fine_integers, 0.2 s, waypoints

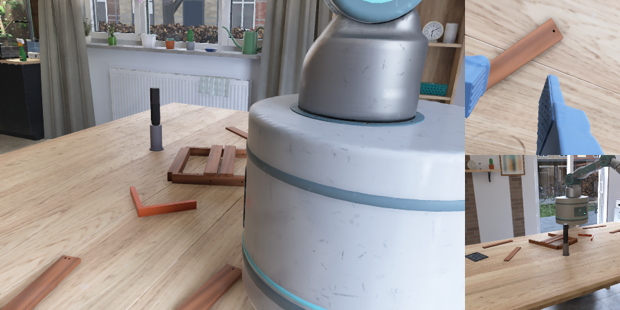R 685 175 128, -1 8 -100, -11 99 8, 50. Base. Camera -18 542 405, 37 -87 -32, -92 -40 3
68550,17543,12802,1733,-31291,-1197,4970,0,0,0

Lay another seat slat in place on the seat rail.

73127,14484,9197,-6394,-31085,-2124,4969,6,50,1
